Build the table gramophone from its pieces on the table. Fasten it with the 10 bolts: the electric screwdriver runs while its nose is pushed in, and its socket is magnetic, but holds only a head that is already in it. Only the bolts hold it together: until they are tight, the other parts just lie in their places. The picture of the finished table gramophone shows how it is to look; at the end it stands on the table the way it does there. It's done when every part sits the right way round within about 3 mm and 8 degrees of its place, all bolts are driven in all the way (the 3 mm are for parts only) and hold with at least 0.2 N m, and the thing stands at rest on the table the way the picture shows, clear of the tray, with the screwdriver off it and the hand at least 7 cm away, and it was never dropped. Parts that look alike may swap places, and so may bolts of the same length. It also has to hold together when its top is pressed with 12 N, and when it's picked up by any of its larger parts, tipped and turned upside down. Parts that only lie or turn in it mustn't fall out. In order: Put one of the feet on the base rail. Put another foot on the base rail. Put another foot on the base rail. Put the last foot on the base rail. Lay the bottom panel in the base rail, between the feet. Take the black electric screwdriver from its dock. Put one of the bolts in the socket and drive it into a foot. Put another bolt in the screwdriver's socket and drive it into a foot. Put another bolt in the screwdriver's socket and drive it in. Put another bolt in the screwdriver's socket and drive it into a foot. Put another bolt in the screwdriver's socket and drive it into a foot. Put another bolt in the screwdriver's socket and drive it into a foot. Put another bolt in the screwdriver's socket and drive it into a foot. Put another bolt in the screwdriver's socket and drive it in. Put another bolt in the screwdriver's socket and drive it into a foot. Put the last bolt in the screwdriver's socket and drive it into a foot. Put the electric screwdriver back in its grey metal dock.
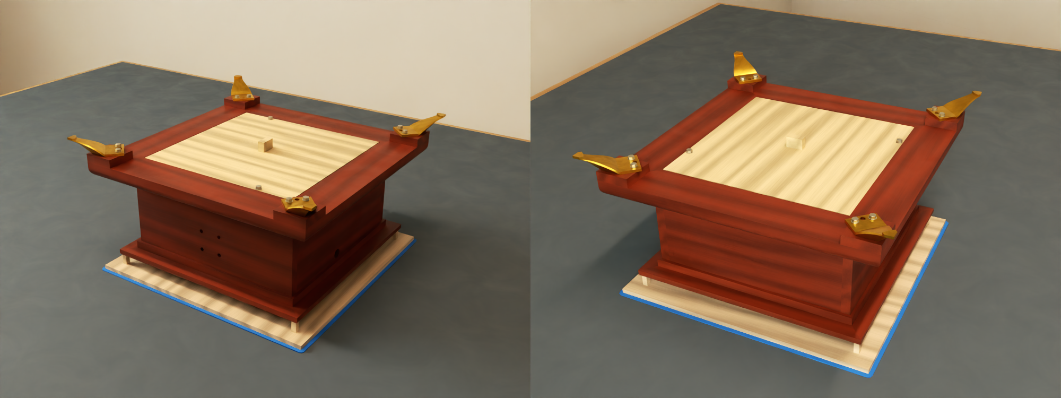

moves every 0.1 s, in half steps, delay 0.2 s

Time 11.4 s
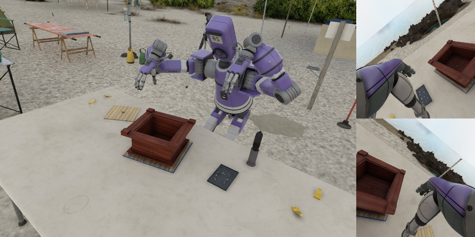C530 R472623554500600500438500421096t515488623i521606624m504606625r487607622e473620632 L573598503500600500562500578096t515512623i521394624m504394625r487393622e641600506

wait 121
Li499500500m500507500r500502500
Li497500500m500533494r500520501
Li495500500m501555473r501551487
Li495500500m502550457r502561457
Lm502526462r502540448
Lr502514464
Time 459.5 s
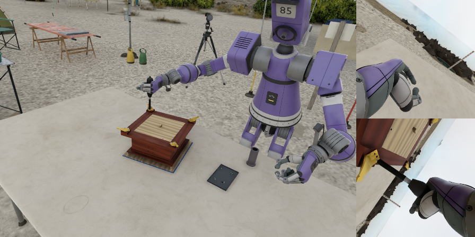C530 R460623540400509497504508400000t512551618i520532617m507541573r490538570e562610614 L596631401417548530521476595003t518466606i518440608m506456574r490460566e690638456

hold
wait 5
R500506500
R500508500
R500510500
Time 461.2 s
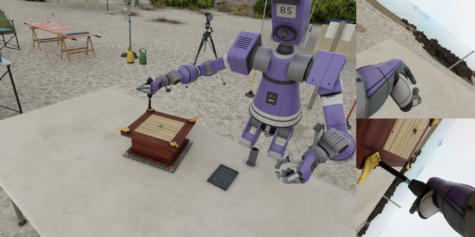C530 R460624540401510497504509400000t512550618i520532617m507541573r490538570e562610613 L596631401417548530521476595003t518466606i518440608m506456574r490460566e690638456

R500510500
hold
hold
R501508503
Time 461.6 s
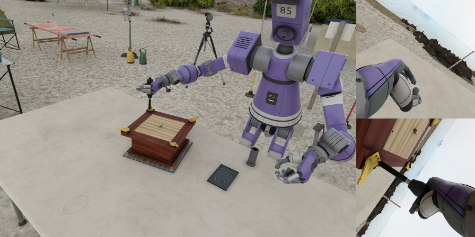C530 R460624539401510497504509400000t512550618i520532617m507541573r490538570e562611613 L596631401417548530521476595003t518466606i518440608m506456574r490460566e690638456

hold
hold
R499510502
hold
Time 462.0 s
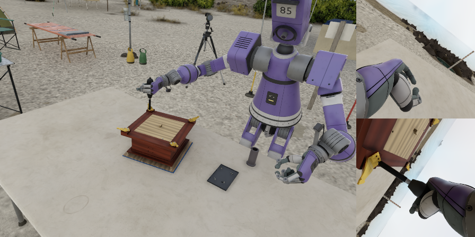C530 R460624540401510497504509400000t512550618i520532617m507541573r490538570e562611613 L596631401417548530521476595003t518466606i518440608m506456574r490460566e690638456

hold
hold
hold
hold
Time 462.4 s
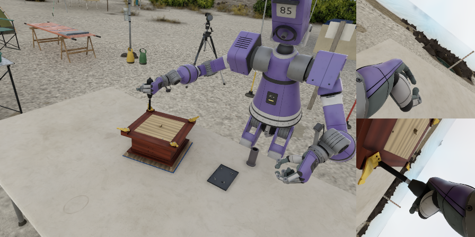C530 R460625540401510497504509400000t512550618i520532617m507541573r490538570e562611613 L596631401417548530521476595003t518466606i518440608m506456574r490460566e690638456

hold
hold
R501510503
hold
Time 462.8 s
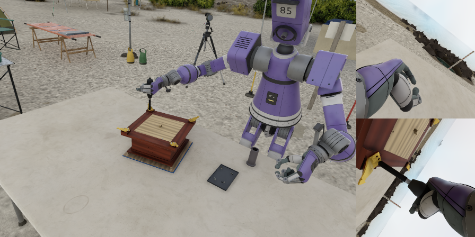C530 R460625540401510497504509400000t512550618i520532617m507541573r490538570e562611613 L596631401417548530521476595003t518466606i518440608m506456574r490460566e690638456

hold
hold
hold
hold
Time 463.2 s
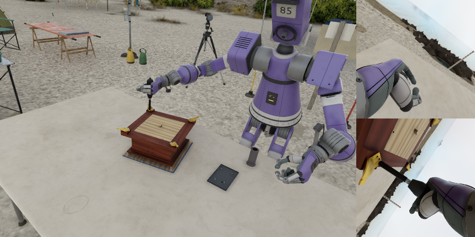C530 R460625540401510497504509400000t512550618i520532617m507541573r490538570e562611613 L596631401417548530521476595003t518466606i518440608m506456574r490460566e690638456

R500510500
hold
hold
hold
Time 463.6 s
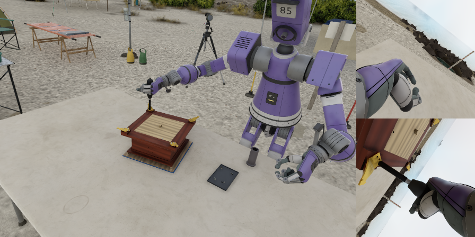C530 R460625539401510497504509400000t512550618i520532617m507541573r490538570e562611613 L596631401417548530521476595003t518466606i518440608m506456574r490460566e690638456

hold
hold
hold
R501510503
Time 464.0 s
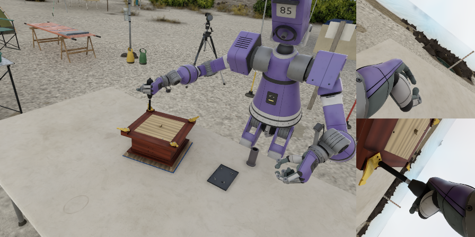C530 R460625539401510497504509400000t512550618i520532617m507541573r490538570e562611613 L596631401417548530521476595003t518466606i518440608m506456574r490460566e690638456

hold
hold
hold
hold
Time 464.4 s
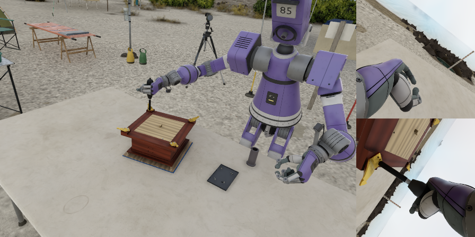C530 R460625540401510497504509400000t512550618i520532617m507541573r490538570e562611613 L596631401417548530521476595003t518466606i518440608m506456574r490460566e690638456

hold
hold
hold
R499510502499502502500
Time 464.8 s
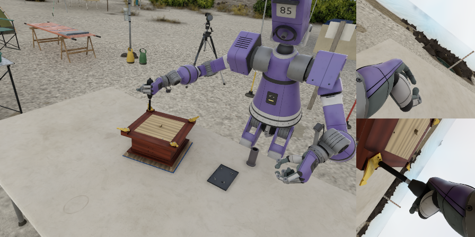C530 R460625540401510497504509400000t512550618i520532617m507541573r490539570e562611613 L596631401417548530521476595003t518466606i518440608m506456574r490460566e690638456

hold
Re497490505
R502506501
R503498499
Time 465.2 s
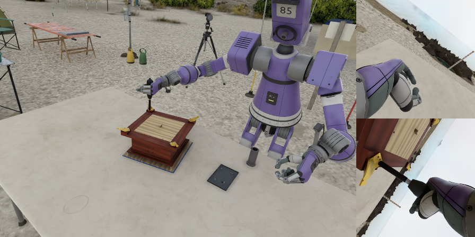C530 R460625540401510497504508400000t512550618i520532617m507541573r490538570e562611613 L596631401417548530521476595003t518466606i518440608m506456574r490460566e690638456

R502490501
R500484500
R500476500
R501470498
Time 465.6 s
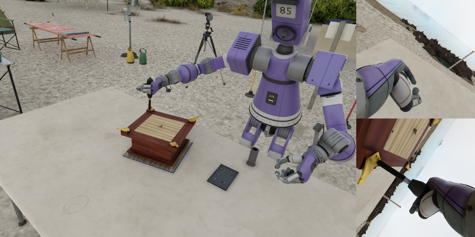C530 R460624540401510497504509400000t512551618i520532617m507541573r490538570e561607615 L596631401417548530521476595003t518466606i518440608m506456574r490460566e690638456

R503482499
R500492500
hold
hold
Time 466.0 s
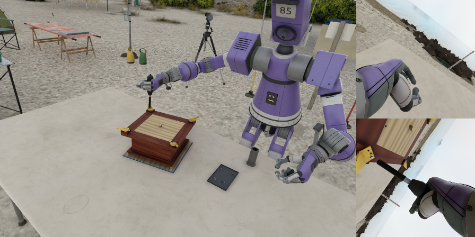C530 R460620540400509497504508400000t512551618i520532617m507541573r490538570e561606615 L596631401417548530521476595003t518466606i518440608m506456574r490460566e690638456

hold
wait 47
Le530478480
Le559454462
Le565440454
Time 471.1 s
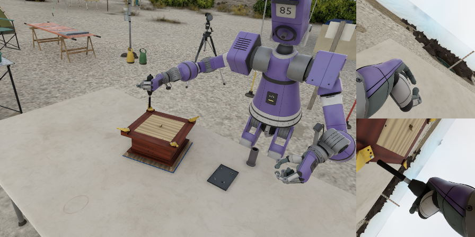C530 R460620540400509497504508400000t512551618i520532617m507541573r490538570e561606615 L596631401417548530521476595003t518466606i518440608m506456574r490460566e690638456

Le558434455
Le548432456
L500498500e540430458
Le531432462
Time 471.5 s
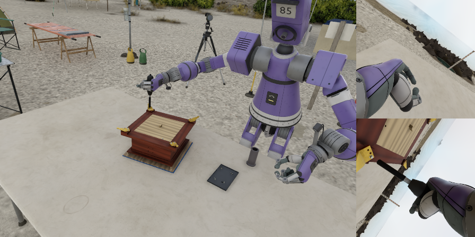C530 R460620540400509497504508400000t512551618i520532617m507541573r490538570e561606615 L596631401418548530521476595003t518466606i518440608m506456574r490460566e703626447

Le525432464
Le520438470
Le513444473
Le508446477
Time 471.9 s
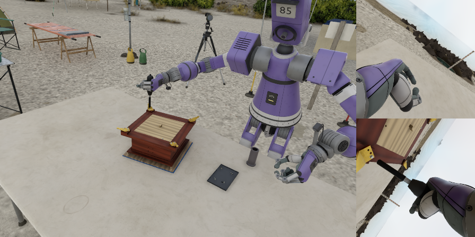C530 R460620540400509497503508400000t512551618i520532617m507541573r490538570e561606615 L596631401418548530521476595003t518466606i518440608m506456574r490460566e710611438

Le505450480
Le504454481
Le501460482
Le499462486
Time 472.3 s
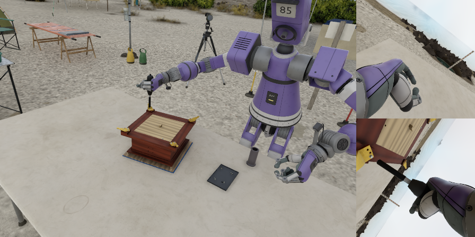C530 R460619540400509497504508400000t512551618i520532617m507541573r490538570e561606615 L595631401417548530521476595003t518466606i518440608m506456574r490460566e712599433

Le499470490
hold
hold
hold
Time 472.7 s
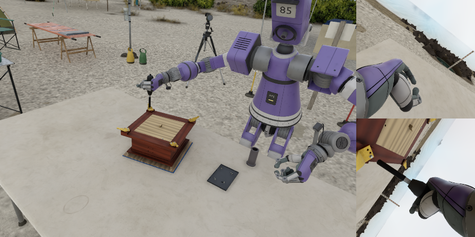C530 R460620540400509497504508400000t512551618i520532617m507541573r490538570e561606615 L595631401418548531521476595003t518466606i518440608m506456574r490460566e712592430

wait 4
L502502501500502500500
R500492500 L502504501493506500500
R500486500 L502508504481514501500
R500480500 L502516508465524501500
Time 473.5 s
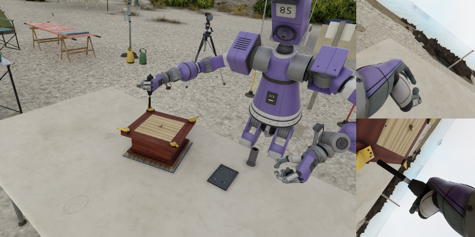C530 R460620540400509497504508400000t512551618i520532617m507541573r490538570e561606615 L596632401418548531522476595003t518466606i518440608m506456574r490460566e712591430

R500474500 L502522513453532501500
R501470498 L503524515449536501500
R501468498 L504524514446538502500
R500472500 L505526515445540503500
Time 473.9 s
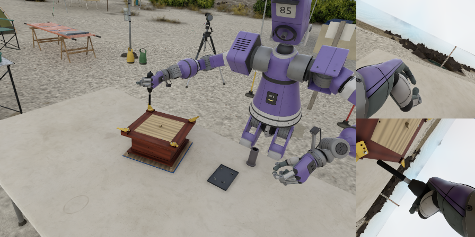C530 R460616540400509497504508400000t512551618i520532617m507541573r490538570e560603616 L596635403423555532538499593003t518466606i518440608m506456574r490460566e713592431

R500476500 L505526515446540502500
R500482500 L505526515446542502500
R499490502 L504524514451544502500
L504526514453546498500
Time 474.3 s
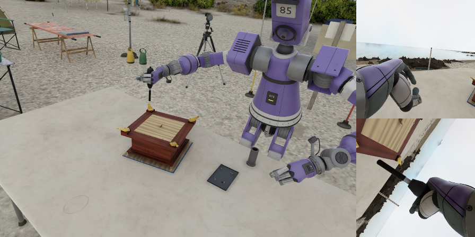C530 R460610540400509497504508400000t512551618i520532617m507541573r490538570e559598618 L597641406431567528562535570003t518466606i518440608m506456574r490460566e712592431

R500498500 L504526514455548498500
L503526515456552496500
L503526515457552494500
L504528514459552495500
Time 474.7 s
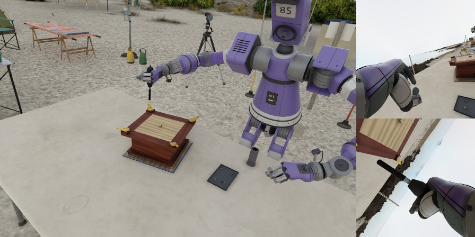C530 R460608540400509497504508400000t512551618i520532617m507541573r490538570e558597618 L599647409440577523580554528003t518466606i518440608m506456574r490460566e707590427

L503528515459552495500
L503528515460554493500
L504526514463556493500
L503524515466558492500
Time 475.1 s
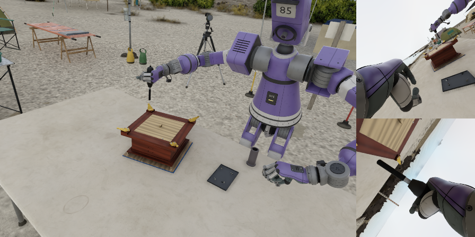C530 R460608540400509497504508400000t512551618i520532617m507541573r490538570e558597618 L600654413453587517582550471003t518466606i518440608m506456574r490460566e700590423

L502526517469560489500
L503528515472558489500
L502528513473560487500
L503528515473562487500
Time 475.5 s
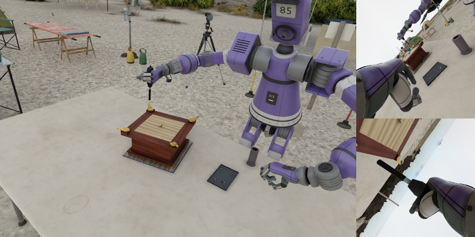C530 R460608540400509497503508400000t512551618i520532617m507541573r490538570e558597618 L601660416465593512562533428003t518466606i518440608m506456574r490460566e689589420

L502528517473562487500
Ri502492495 L502526517476560486500
L500526516478562485500
Ri502491494 L500528516481564485500
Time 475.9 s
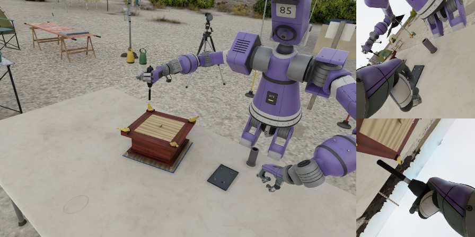C530 R460608540400509497503508400000t512551618i520532617m507541573r490538570e558597618 L602667419478597506523511403003t518466606i518440608m506456574r490460566e675588417

L501528514485564482500
L503526515488562481500
L503528515489564480500
L501528514491564479500
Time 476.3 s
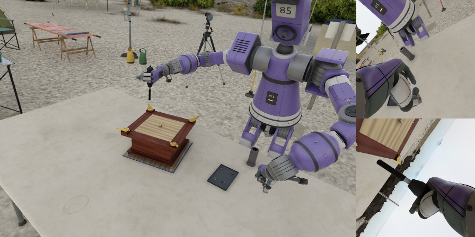C530 R460608540400509497503508400000t512551618i520532617m507541573r490538570e558597618 L603673422492600500476498403003t518466606i518440608m506456574r490460566e659588418

L502528517491562479500
L502528517490558481500
L503526515492554482500
L502518513495542485500
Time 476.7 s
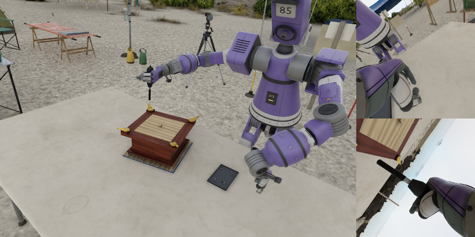C530 R460608540400509497503508400000t512551618i520532617m507541573r490538570e558597618 L604679425505600494434499425003t518466606i518440608m506456574r490460566e642590424

L502512508496528491500
L502506504498514496500
hold
hold
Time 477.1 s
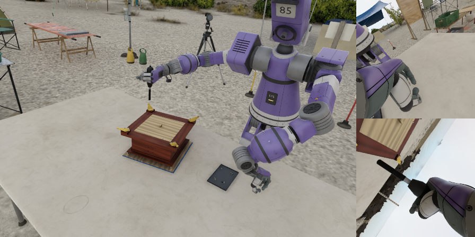C530 R460608540400509497504508400000t512551618i520532617m507541573r490538570e558597618 L605683427512599488416504447003t518466606i518440608m506456574r490460566e633593429

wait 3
B499496500
B498491500
B496485500
B495479501
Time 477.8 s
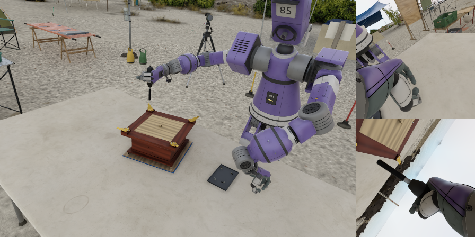C530 R460608540400509497504508400000t512551618i520532617m507541573r490538570e558597618 L605683427512599488415504447003t518466606i518440608m506456574r490460566e632593429

B494475501
B492471501
B491468501
B491466501
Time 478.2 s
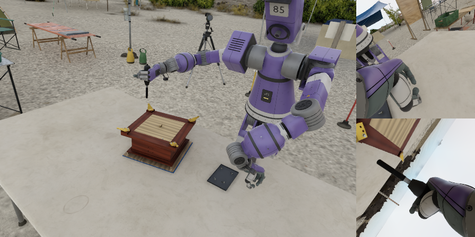C530 R456608545400509497504508400000t512551618i520532617m507541573r490538570e553597625 L601683433512599488415504447003t518466606i518440608m506456574r490460566e627593436

B492465500
B492465500
B492466501
B492468501
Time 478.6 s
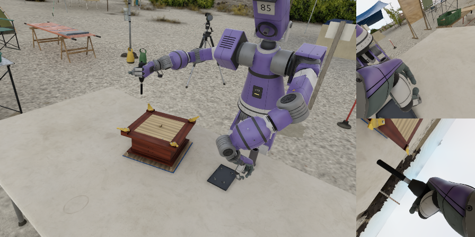C530 R445608559400509497504508400000t512551618i520532617m507541573r490538570e543597637 L591683446512599488416504447003t518466606i518440608m506456574r490460566e618593448

B492471501
B493475501
B495481501
B497486500
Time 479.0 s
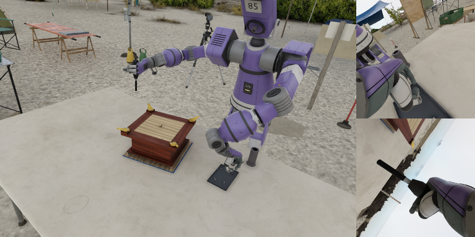C530 R436609570400509496504508400000t512551618i520532617m507541573r490538570e534597648 L582683458512598488416504446003t518466606i518440608m506456574r490460566e610593460

B498491500
hold
hold
hold
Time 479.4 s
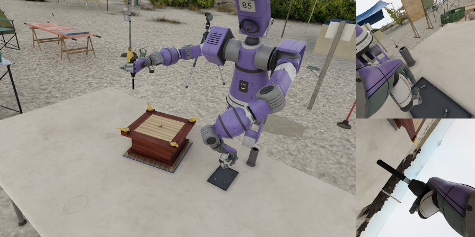C530 R432609575400509496504508400000t512551618i520532617m507541573r490538570e530597654 L578683463512598488416504446003t518466606i518440608m506456574r490460566e606593465

hold
hold
hold
hold
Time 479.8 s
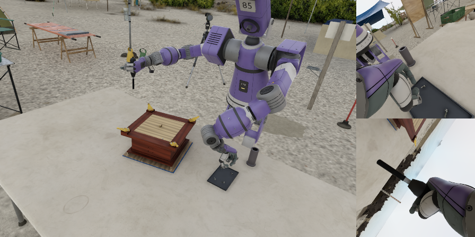C530 R432608574400509496504508400000t512551618i520532617m507541573r490538570e530597654 L578683463512599488416504446003t518466606i518440608m506456574r490460566e606593465

hold
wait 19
Li500501500
L505508499501500498500t500498500i500502499
L513518498502500497500t500498499i500503498m500500498r500500498e510524503
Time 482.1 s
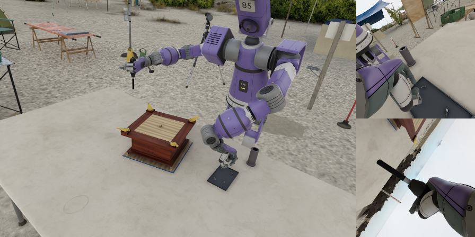C530 R432608575400509496504508400000t512551618i520532617m507541573r490538570e530597654 L578683463512599488416504446003t518466606i518440608m506456574r490460566e606593465

L517526498502500497500t500498499i500502499m500500497r500500497
L522530499503500495500m500500497r500500497
L517528498t500499500m500500497r500500497
L514526499502500497500t500501501i500499501m500500502r500500503
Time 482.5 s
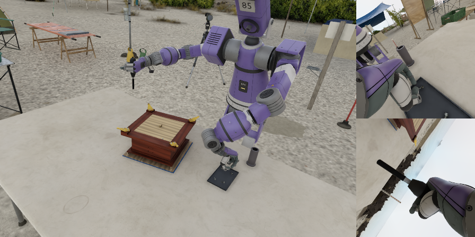C530 R432609575400509496504508400000t512551618i520532617m507541573r490538570e530597654 L580686463514598489416506446000t518465605i519442607m507456572r490460564e607597466

L507522500t500501501m500500502
L504518500
L500512500m500500502
hold
